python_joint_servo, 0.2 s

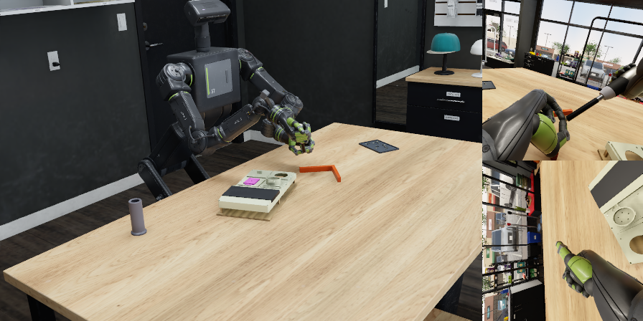R joints 42 14 -18 89 3 -60 150, 716 -194 219, 89 45 6, 36 -63 -69, 0, tips 66 95 80, 22 39 76, 5 34 72, -11 33 71, -29 43 75. L joints 53 7 -81 83 -23 -68 141, 603 -100 77, 64 -57 -52, -76 -58 -30, 0, tips 18 -38 106, 19 -52 107, 7 -44 67, -10 -41 60, -21 -40 54. Torso joints 339. Base. Camera 1712 -1724 731, -62 71 -32, 76 64 -6
right.servo_j([0.736, 0.242, -0.320, 1.555, 0.059, -1.052, 2.625])
right.gripper.move(0.000)
right.move_thumb(0.066, 0.095, 0.080)
right.move_index(0.022, 0.039, 0.076)
right.move_middle(0.005, 0.034, 0.072)
right.move_ring(-0.011, 0.033, 0.071)
right.move_little(-0.029, 0.043, 0.075)
left.servo_j([0.930, 0.116, -1.406, 1.453, -0.396, -1.184, 2.455])
left.gripper.move(0.000)
left.move_thumb(0.018, -0.038, 0.106)
left.move_index(0.019, -0.052, 0.107)
left.move_middle(0.007, -0.044, 0.067)
left.move_ring(-0.010, -0.041, 0.060)
left.move_little(-0.021, -0.040, 0.054)
torso.move(0.339)
base.move(0.000, 0.000, 0.000)

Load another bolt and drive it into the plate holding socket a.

right.servo_j([0.738, 0.241, -0.320, 1.555, 0.060, -1.059, 2.625])
right.move_thumb(0.064, 0.096, 0.080)
right.move_index(0.022, 0.041, 0.071)
right.move_middle(0.005, 0.037, 0.067)
right.move_ring(-0.011, 0.035, 0.067)
right.move_little(-0.029, 0.043, 0.073)
left.servo_j([0.931, 0.116, -1.405, 1.452, -0.395, -1.183, 2.454])
left.move_thumb(0.018, -0.040, 0.105)
left.move_index(0.020, -0.050, 0.106)
